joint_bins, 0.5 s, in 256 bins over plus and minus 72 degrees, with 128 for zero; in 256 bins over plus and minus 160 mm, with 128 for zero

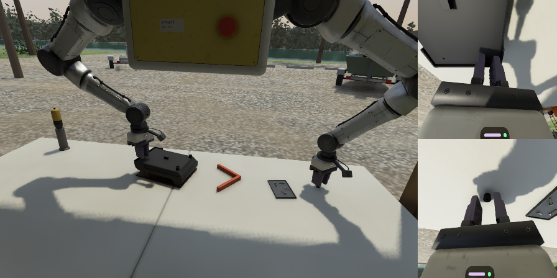R joints 11 70 -73 98 46 -40 10, 232 -454 791, 0 1 -100, -57 82 1, 26. L joints 46 58 -116 122 27 -59 154, 208 271 853, 0 -1 -100, -90 43 0, 14. Torso joints 523. Base. Camera -574 -92 1287, 91 10 -40, 13 -99 3

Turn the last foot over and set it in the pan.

128 125 128 123 128 130 126 72 127 127 128 127 128 129 128 0 128 128 128 128
